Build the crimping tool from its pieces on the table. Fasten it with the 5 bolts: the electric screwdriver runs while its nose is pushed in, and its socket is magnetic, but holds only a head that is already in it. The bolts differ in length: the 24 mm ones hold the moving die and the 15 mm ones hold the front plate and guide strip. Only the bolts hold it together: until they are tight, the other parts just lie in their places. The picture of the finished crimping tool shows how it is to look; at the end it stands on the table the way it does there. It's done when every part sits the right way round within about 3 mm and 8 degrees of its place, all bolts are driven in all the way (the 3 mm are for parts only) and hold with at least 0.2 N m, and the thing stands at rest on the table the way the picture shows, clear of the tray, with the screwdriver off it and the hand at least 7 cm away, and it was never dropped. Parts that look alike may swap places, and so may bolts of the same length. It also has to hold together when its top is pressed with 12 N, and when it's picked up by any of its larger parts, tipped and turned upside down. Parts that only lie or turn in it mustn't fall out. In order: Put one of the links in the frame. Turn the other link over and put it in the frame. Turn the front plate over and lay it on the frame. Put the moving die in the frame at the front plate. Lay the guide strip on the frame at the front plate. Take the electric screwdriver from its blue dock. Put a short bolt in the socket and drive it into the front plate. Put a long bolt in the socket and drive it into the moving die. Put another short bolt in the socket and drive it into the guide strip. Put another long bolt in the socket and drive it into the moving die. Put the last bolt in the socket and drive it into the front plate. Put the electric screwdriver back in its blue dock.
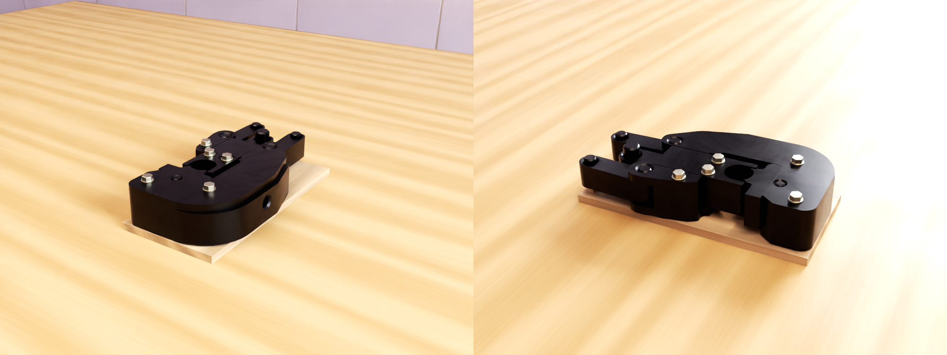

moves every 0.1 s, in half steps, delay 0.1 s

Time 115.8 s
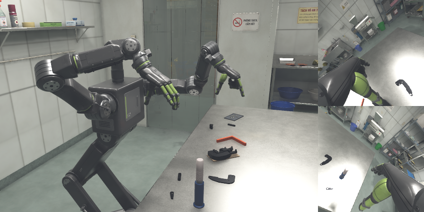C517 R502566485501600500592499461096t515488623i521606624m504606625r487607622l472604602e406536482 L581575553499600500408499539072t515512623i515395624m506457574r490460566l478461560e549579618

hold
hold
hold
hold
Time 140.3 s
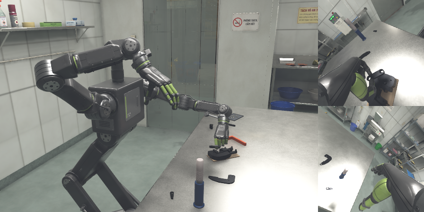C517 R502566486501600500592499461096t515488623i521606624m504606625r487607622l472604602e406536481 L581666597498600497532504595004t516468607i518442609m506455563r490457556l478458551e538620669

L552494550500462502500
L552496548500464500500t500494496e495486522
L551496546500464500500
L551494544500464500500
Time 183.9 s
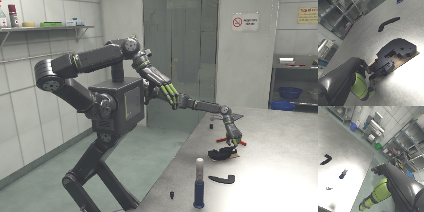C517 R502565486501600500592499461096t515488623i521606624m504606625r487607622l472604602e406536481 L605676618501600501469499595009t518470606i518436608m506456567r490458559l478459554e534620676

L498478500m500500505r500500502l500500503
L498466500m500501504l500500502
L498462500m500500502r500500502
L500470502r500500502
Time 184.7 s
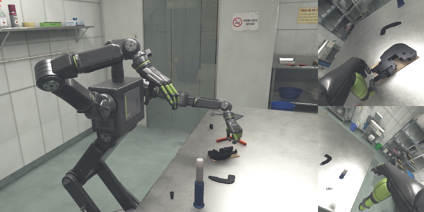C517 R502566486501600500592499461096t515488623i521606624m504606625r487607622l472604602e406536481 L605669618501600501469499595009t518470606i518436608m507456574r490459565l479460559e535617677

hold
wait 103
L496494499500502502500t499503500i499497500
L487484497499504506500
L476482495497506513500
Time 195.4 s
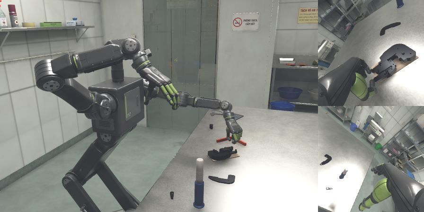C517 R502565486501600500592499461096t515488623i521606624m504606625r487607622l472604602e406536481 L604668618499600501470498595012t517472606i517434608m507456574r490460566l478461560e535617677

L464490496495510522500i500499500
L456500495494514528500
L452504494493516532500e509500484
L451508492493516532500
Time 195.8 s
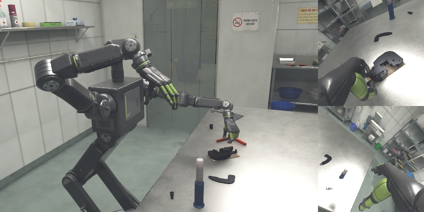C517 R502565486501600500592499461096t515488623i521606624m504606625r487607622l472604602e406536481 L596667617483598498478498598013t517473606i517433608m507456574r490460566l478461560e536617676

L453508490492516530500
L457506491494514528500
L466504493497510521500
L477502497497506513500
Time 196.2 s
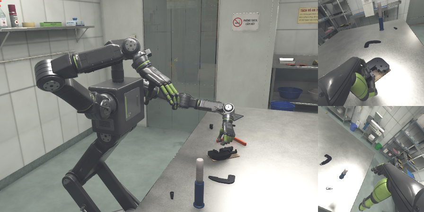C517 R502566486501600500592499461096t515488623i521606624m504606625r487607622l472604602e406536481 L586669614460592496490499599013t517473606i517433608m507456574r490460566l478461560e538618671

hold
hold
hold
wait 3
B499502499
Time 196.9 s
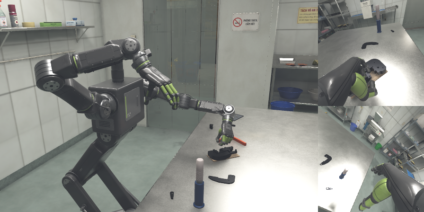C517 R502565486501600500592499461096t515488623i521606624m504606625r487607622l472604602e406536481 L584669614458591496491500600013t517473606i517433608m507456574r490460566l478461560e538619670

B498505497
B496510495
B494515493
B492520490
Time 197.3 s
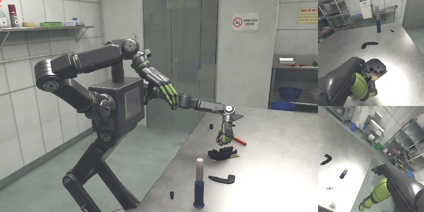C517 R501566487501600500592499460096t515488623i521606624m504606625r487607622l472604602e405536484 L584669615458591497492500600013t517473606i517433608m507456574r490460566l478461560e538619672

B490525487
B489529485
B487533483
B485538481
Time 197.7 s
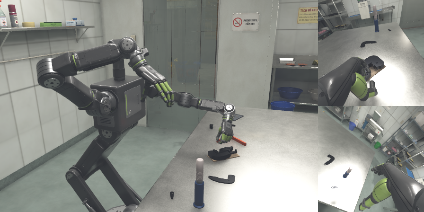C517 R497566496501600500590499457096t515488623i521606624m504606625r487607622l472604602e402536496 L585669621458591498495500600013t517473606i517433608m507456574r490460566l478461560e542619679

B484542479
B483546477
B481549475
B480553474
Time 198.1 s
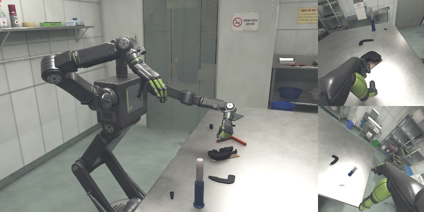C517 R491566514501600500587499450096t515488623i521606624m504606625r487607622l472604602e395536525 L588669632458591501502500600013t517473606i517433608m507456574r490460566l478461560e549619696

B479556472
B478559470
B477561469
B476563468
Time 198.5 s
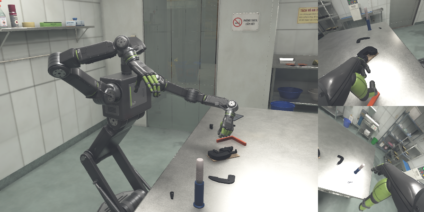C517 R485566537501600499582499443096t515488623i521606624m504606625r487607622l472604602e391536556 L592669646458591505511500599013t517473606i517433608m507456574r490460566l478461560e560619713

B476565467
B475567466
B474569466
B474570465
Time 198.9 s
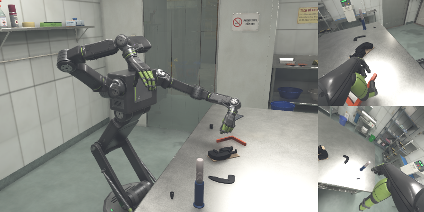C517 R481566563501600499576499435096t515488623i521606624m504606625r487607622l472604602e389536592 L599669661459591509521500598013t517473606i517433608m507456574r490460566l478461560e573619731

L498498502 B474570465
B474570464
B474571464
B474570465
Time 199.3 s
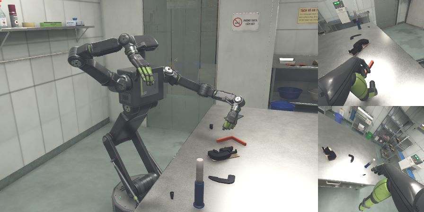C517 R480565588501600499570499428096t515488623i521606624m504606625r487607622l472604602e390536621 L606669675460591513530500595013t517473606i517433608m507456574r490460566l478461560e585619744

B475569466
B475568466
B475567466
B476565467
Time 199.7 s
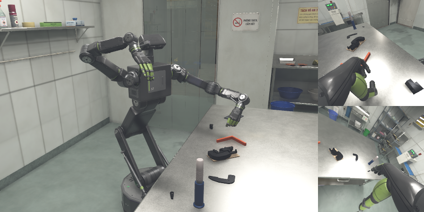C517 R482565616501600499562499421096t515488623i521606624m504606625r487607622l472604602e396536658 L616669689461591517540500592013t517473606i517433608m507456574r490460566l478461560e602619760

B477563468
B477560470
B478558471
B479555473
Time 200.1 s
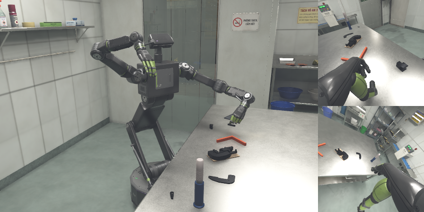C517 R486565645500600499553499415096t515488623i521606624m504606625r487607622l472604602e406536699 L627669702463591521550500587013t517473606i517433608m507456574r490460566l478461560e623619776

B481551474
B482548476
B483544477
B484540480
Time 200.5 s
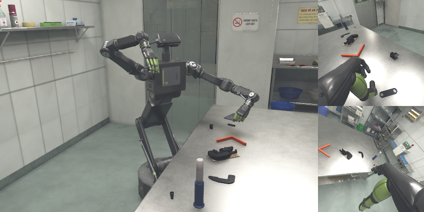C517 R491565664500600499546499411096t515488623i521606624m504606625r487607622l472604602e415536724 L636669711465591523556500583013t517473606i517433608m507456574r490460566l478461560e637619785

B486536482
B488532484
B490527486
B491523488
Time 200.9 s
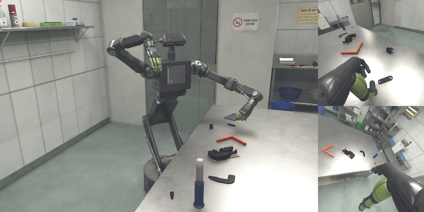C517 R495565677500600499542499409096t515488623i521606624m504606625r487607622l472604602e421536737 L642669716466591525560500580013t517473606i517433608m507456574r490460566l478461560e645619789

B493518491
B495513493
B497508496
hold
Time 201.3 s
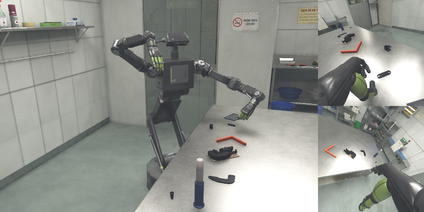C517 R498565684500600499539499408096t515488623i521606624m504606625r487607622l472604602e426536747 L646669719467591526562500578013t517473606i517433608m507456574r490460566l478461560e652619792

hold
hold
hold
hold
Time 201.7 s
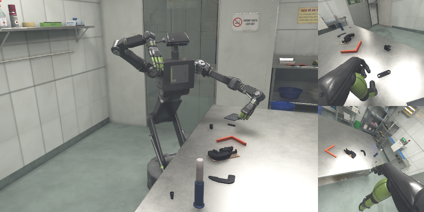C517 R498566684500600499539499408096t515488623i521606624m504606625r487607622l472604602e426536747 L646669719467591526563500578013t517473606i517433608m507456574r490460566l478461560e652619792

hold
hold
hold
hold
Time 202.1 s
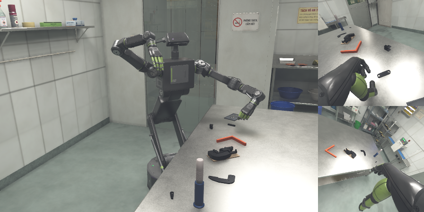C517 R498566684500600499539499408096t515488623i521606624m504606625r487607622l472604602e426536747 L646669719467591526563500578013t517473606i517433608m507456574r490460566l478461560e652619792

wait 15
L492506502
L482518500
L472532502
L468544503500502500500
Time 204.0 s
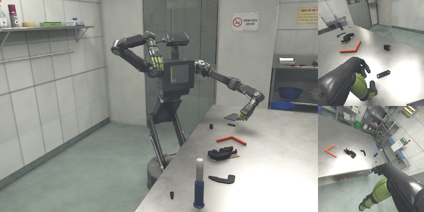C517 R498565684500600499539499408096t515488623i521606624m504606625r487607622l472604602e426536747 L644672719467591526563500578013t517473606i517433608m507456574r490460566l478461560e651621793

L471544507
L477538509
L485528507
L490520508
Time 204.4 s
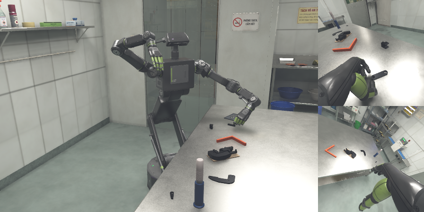C517 R498566684500600499539499408096t515488623i521606624m504606625r487607622l472604602e426536747 L638681720467591527563500577013t517473606i517433608m507456574r490460566l478461560e649625794

L493512506
hold
hold
hold
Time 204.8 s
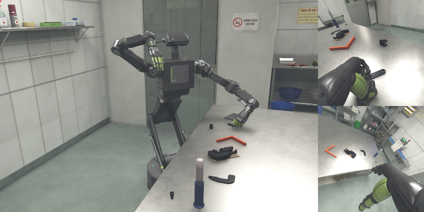C517 R498566684500600499539499408096t515488623i521606624m504606625r487607622l472604602e426536747 L637683721467591527563500577013t517473606i517433608m507456574r490460566l478461560e649626794

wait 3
L500498502
L500500502
L500502502
L498502502
hold
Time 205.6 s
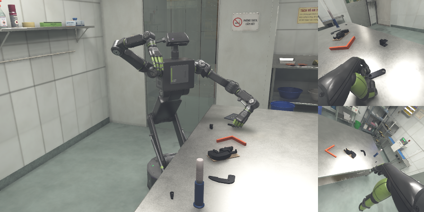C517 R498565684500600499539499408096t515488623i521606624m504606625r487607622l472604602e426536747 L637684721467591527563500577013t517473606i517433608m507456574r490460566l478461560e648626794

L498502502t501495500i501505500
Lt500498499i500502499
L498500502t501495499i501505498m500500497r500499498l501499498
Lt501492498i501506497r500500497
Lm500500497l501499497
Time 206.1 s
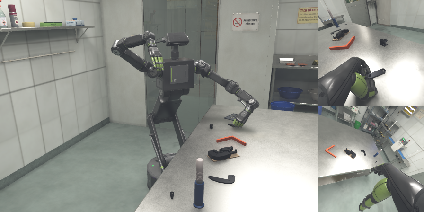C517 R498566684500600499539499408096t515488623i521606624m504606625r487607622l472604602e426536747 L637684721467591527563500577008t518470605i518437607m507456572r490459565l479461559e648626794

Li500505498m500500497r500500497
Lt500495498m500500497r500500497l500500498
L500500500i501505499m500500497l500500498
Lt500495498i501506499m500500497r500500497l500500498
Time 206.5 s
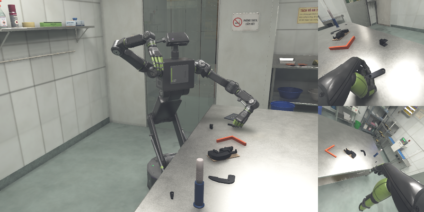C517 R498566684500600499539499408096t515488623i521606624m504606625r487607622l472604602e426536747 L637684721467591527563500577004t518466605i518439606m507456569r490460561l479460556e648626794

Lt500494498i501506498m500500497l500499498
Lt500493498i501507498m500500497r500499497l500499498
Lt500493497m500500497l500499498
L498502502r500499498l500499498
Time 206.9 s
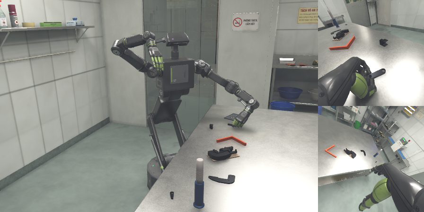C517 R498565684500600499539499408096t515488623i521606624m504606625r487607622l472604602e426536747 L637684721467591527563500577004t518466606i518440607m507456565r490459558l478459553e648626794

Lm500499498r500499498l500499498
L498500502
Lr500499499
Lr500499499
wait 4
Le464550494
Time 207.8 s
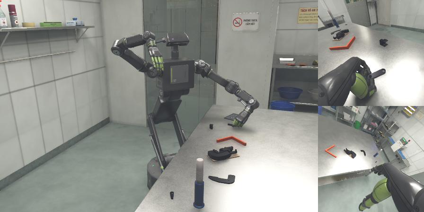C517 R498566684500600499539499408096t515488623i521606624m504606625r487607622l472604602e426536747 L637684721467591527563500578004t518466606i518440607m507455563r490457556l478458551e648626794

hold
Li501507496
L505500505502496500500
L512500506502488500500
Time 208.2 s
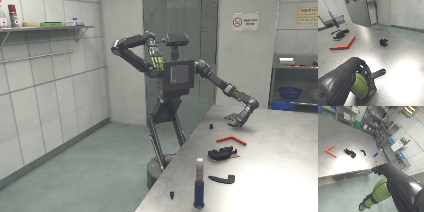C517 R498566684500600499539499408096t515488623i521606624m504606625r487607622l472604602e426536747 L637684721467591526563500578004t518466606i518440607m507455563r490457556l478458551e644632793

L517498504500480500500
L522496505500474500500
L526496506500468500500
L526496505500468500500
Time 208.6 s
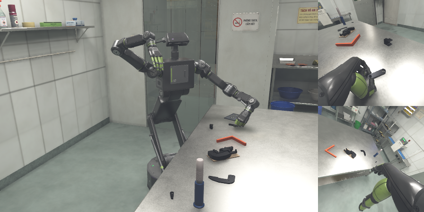C517 R498566684500600499539499408096t515488623i521606624m504606625r487607622l472604602e426536747 L641684721463590522550500587004t518466606i518440607m507455563r490457556l478458551e645633800

L526496505500468500500
L524498505500468500500
L524498507500468500500
L524498505500468500500
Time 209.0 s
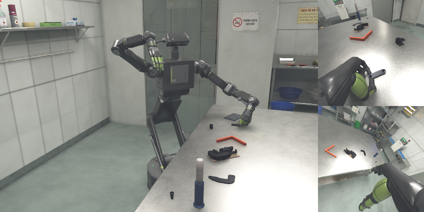C517 R498565684500600499539499408096t515488623i521606624m504606625r487607622l472604602e426536747 L646684722459590512527499596004t518466606i518440607m507455563r490457556l478458551e647634808

L522496505499472494500
L513494505497478486500
L505488503497486478500
L497486503498494472500
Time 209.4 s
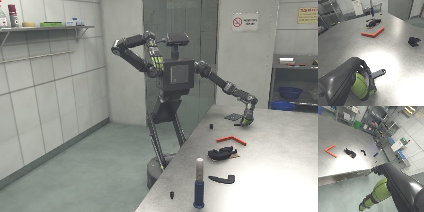C517 R498565684500600499539499408096t515488623i521606624m504606625r487607622l472604602e426536747 L650683722462592504510499600004t518466606i518440607m507455563r490457556l478458551e647633814

L494484501497500470500
L492482502497502468500
L490484502497500468500
L488486503497500468500
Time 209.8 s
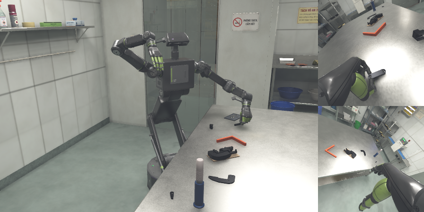C517 R498565684500600499539499408096t515488623i521606624m504606625r487607622l472604602e426536747 L650680722486599502507499600004t518466606i518440607m507455563r490457556l478458551e650630820

L490486502497500468500
L488486503497500468500
L486486503497500470500t500493498
L488488503499502469500
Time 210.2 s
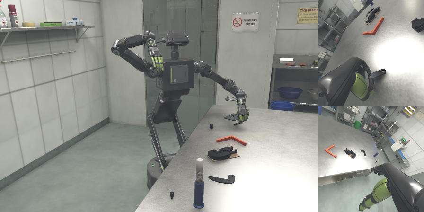C517 R498565684500600499539499408096t515488623i521606624m504606625r487607622l472604602e426536747 L649678723507600500507500600004t518466606i518440607m507455563r490457556l478458551e650629822

L488488503499502467500
L488488501497500468500
L486488501497500468500
L484492503497500468500
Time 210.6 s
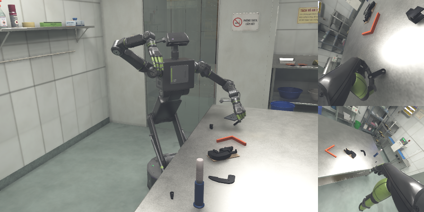C517 R498565684500600499539499408096t515488623i521606624m504606625r487607622l472604602e426536747 L648676723530595498507500600004t518466606i518440607m507455563r490457556l478458551e649631822

L484492503497500468500
L484494502499500467500
L484496502499500467500
L484496502497500470500
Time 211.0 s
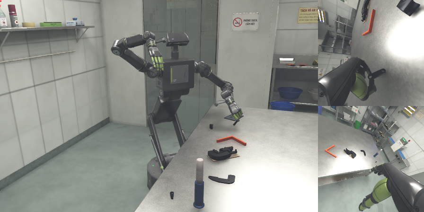C517 R498565684500600499539499408096t515488623i521606624m504606625r487607622l472604602e426536747 L645673723555584496507500600004t517466606i518440607m507455563r490457556l478458551e645636821

L484496502497500470500
L484498502499500467500
L484498502499500467500
L484500502499500467500
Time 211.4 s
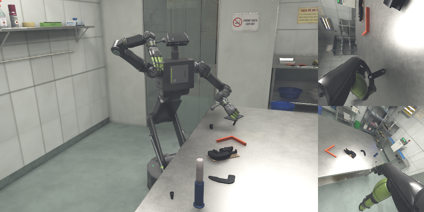C517 R498565684500600499539499408096t515488623i521606624m504606625r487607622l472604602e426536747 L643672723573568495507500600004t517466606i518440607m507455563r490457556l478458551e640641819

L484500502499500467500e481518488
L484500502499500467500
L480502502497500468500
L470504505497500470500
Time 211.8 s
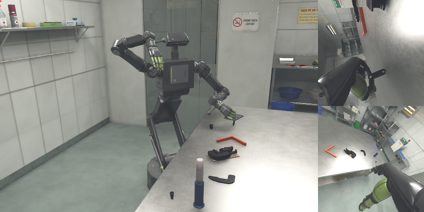C517 R498565684500600499539499408096t515488623i521606624m504606625r487607622l472604602e426536747 L640671723587549494506500600004t517466606i518440607m507455563r490457556l478458551e635646816

L456514506499500486500
L444530508502500508500
L450538507503500522500
L468534505503500524500
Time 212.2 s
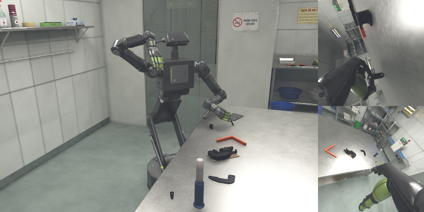C517 R497565684500600499539499408096t515488623i521606624m504606625r487607622l472604602e426536747 L631673724590543494507500600004t517466606i518440607m507455563r490457556l478458551e630650815

L484526502502500520500t501493497
L494520501501500514500
L498516500502500510500
L498514502502500510500
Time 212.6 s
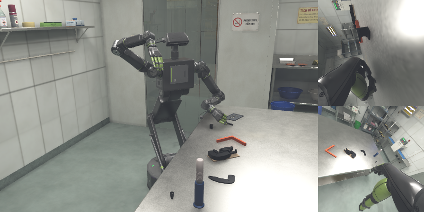C517 R498566684500600499539499408096t515488623i521606624m504606625r487607622l472604602e426536747 L626680724583555495507500600004t517466606i518440607m507455563r490457556l478458551e628652816

L498508502500500508500
hold
hold
hold
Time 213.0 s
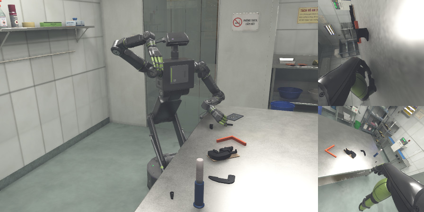C517 R498565684500600499539499408096t515488623i521606624m504606625r487607622l472604602e426536747 L625682724580559495507500600004t518466606i518440607m507455563r490457556l478458551e628652816

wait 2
Lt501494497i501506497
Lt500498499i500502499
Lt500501500i500499500
L502500500t500503500i500497500
Lt500505500i500495500
Lt499510501i499490500m500501505r500502503l500501501
